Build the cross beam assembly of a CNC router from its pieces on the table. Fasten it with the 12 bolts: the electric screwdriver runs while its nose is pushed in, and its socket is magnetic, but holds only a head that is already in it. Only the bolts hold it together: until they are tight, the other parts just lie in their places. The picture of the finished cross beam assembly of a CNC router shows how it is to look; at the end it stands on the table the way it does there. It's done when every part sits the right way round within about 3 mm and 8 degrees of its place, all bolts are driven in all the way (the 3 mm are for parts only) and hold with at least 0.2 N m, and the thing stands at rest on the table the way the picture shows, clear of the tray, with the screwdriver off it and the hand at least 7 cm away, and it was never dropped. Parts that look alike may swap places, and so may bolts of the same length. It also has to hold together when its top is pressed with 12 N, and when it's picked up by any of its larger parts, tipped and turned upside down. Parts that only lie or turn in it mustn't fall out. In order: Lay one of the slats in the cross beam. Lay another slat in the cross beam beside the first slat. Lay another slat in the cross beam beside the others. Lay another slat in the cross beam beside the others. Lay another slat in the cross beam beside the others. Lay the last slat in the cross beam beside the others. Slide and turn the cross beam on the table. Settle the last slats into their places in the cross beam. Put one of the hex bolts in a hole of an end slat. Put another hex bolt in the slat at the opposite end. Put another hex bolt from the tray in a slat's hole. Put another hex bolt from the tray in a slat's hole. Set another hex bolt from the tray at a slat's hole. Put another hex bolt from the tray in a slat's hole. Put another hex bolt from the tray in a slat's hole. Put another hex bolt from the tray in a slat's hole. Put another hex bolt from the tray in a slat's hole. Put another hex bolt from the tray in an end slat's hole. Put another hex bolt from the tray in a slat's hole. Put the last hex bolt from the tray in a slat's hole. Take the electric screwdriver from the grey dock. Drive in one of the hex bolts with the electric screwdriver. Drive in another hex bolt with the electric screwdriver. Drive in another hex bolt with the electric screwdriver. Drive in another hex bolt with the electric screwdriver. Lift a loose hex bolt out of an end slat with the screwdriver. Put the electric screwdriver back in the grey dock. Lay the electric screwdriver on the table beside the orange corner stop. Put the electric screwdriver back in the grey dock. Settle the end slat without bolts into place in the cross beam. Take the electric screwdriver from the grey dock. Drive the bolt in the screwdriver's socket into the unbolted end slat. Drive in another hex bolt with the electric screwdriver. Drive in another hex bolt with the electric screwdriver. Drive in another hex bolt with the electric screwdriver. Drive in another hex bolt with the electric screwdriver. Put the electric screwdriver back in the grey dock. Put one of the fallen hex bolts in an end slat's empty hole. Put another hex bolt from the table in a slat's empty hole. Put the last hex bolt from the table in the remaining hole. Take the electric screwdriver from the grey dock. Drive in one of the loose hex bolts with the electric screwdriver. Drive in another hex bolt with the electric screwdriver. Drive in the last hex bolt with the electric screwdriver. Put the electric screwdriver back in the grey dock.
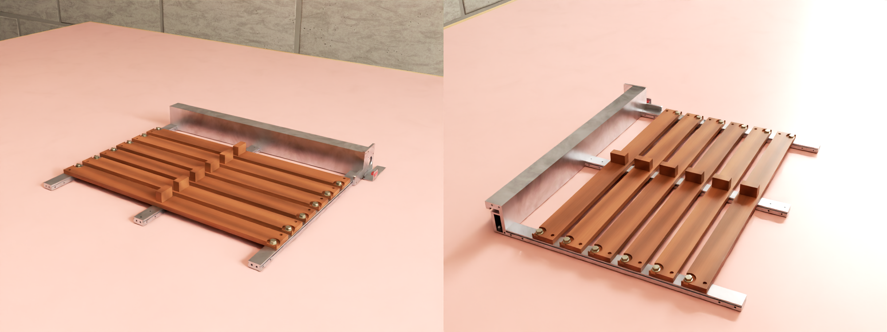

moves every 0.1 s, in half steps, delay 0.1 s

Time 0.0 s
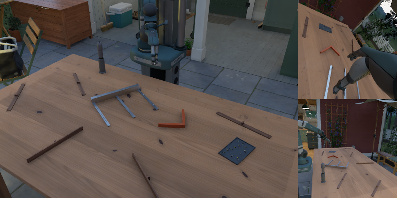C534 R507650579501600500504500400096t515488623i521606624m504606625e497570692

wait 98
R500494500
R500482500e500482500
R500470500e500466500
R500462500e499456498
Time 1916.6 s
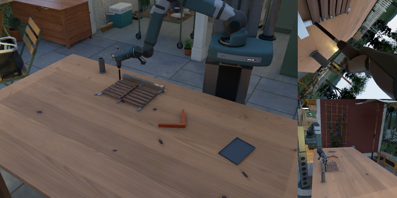C534 R446674642442516580421512440000t535563603i520537569m505535570e529576608

hold
Ri500509489
hold
hold
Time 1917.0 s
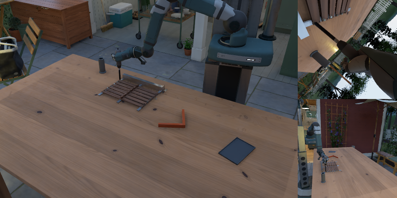C534 R446674642442516580421512440000t535563603i520536569m505535570e529576608

R500500500m501508484
R500498500
R500496500
R498496501
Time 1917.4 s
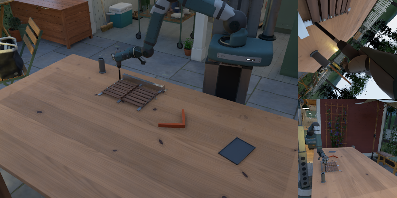C534 R446674642442516580421512440000t535563603i520536569m506535570e529576608

hold
R500498500
Ri500510490
R500500500
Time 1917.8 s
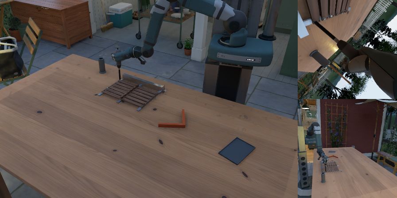C534 R445674642442516580421512440000t535563603i520536569m506535570e529576608

hold
R501500497
R501502497
hold
hold
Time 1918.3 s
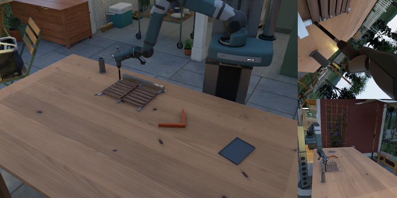C534 R445674642442516580421512440000t535563603i520536569m506535570e529576608

hold
hold
R500500500500500500500
hold
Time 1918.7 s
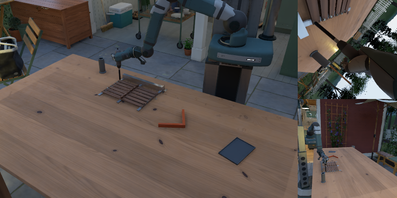C534 R445674642442516580421512440000t535563603i520536569m506535570e529576608

hold
hold
hold
Rm500508485
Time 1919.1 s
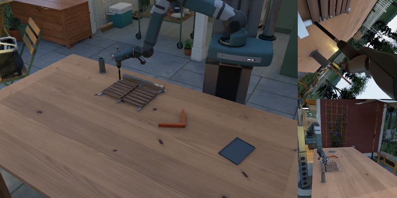C534 R445674642442516580421512440000t535563603i520536569m506535570e529576608

hold
hold
hold
hold
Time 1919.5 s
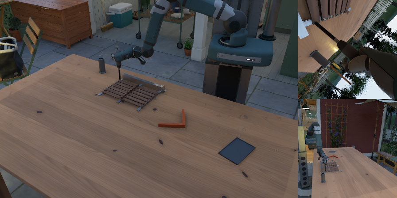C534 R445674642442516580421512440000t535563603i520536569m505535570e529576608

hold
hold
hold
Rm501508485
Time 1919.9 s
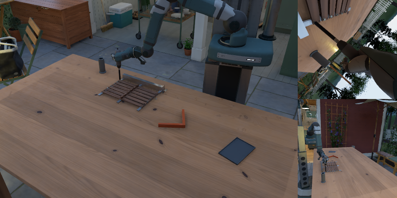C534 R445674642442516580421512440000t535563603i520536569m505535570e529576608

hold
hold
hold
hold
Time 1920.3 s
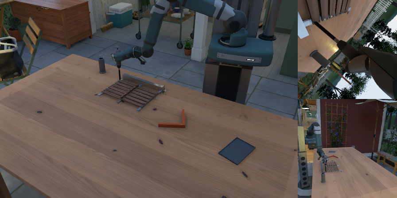C534 R445674642442516580421512440000t535563603i520536569m505535570e529576608

hold
hold
hold
hold
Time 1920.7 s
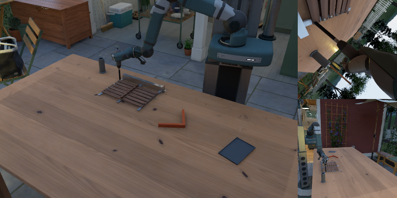C534 R445674642442516580421512440000t535563603i520536569m505535570e529576608

hold
hold
hold
hold
hold
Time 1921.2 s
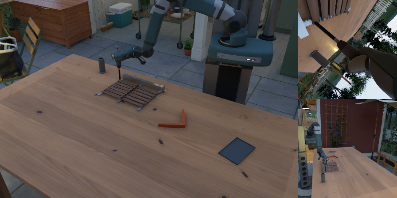C534 R445674642442516580421512440000t535563603i520536569m505535570e529576608

hold
hold
hold
hold
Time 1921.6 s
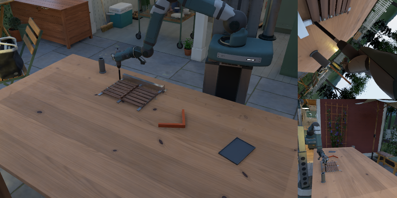C534 R445674642442516580421512440000t535563603i520536569m505535570e529576608

hold
R498500501
R497500504
hold
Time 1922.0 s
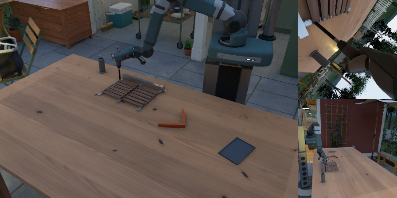C534 R445674642442516580421512440000t535563603i520536569m505535570e529576608

R500500500
hold
hold
Ri501510491
